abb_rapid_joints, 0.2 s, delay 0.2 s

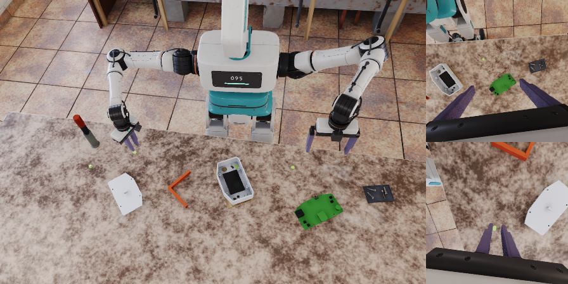R joints 115 99 -117 115 -95 89 -46, 319 -478 864, 0 0 -100, 90 -44 0, 23. L joints -24 126 37 99 123 -92 29, 413 357 1086, 0 0 -100, 0 100 0, 128. Torso joints 328. Base. Camera 1091 85 2176, -53 -12 -84, -11 99 -7
T_ROB_R: MoveAbsJ [114.6,98.7,-117.5,115.3,-94.6,88.5,-46.5], vmax, fine, tool0;
T_ROB_R: g_MoveTo 23.4;
T_ROB_L: MoveAbsJ [-23.7,125.7,37.1,99.1,123.3,-92.3,28.8], vmax, fine, tool0;
T_ROB_L: g_MoveTo 128.0;
Set_torso [328.2];
Set_base [0.0,0.0,0.0];

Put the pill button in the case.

T_ROB_R: MoveAbsJ [108.5,102.1,-121.8,112.8,-99.3,79.0,-51.6], vmax, fine, tool0;
T_ROB_R: g_MoveTo 26.4;
T_ROB_L: MoveAbsJ [-23.7,125.7,37.1,99.2,123.3,-92.3,28.8], vmax, fine, tool0;
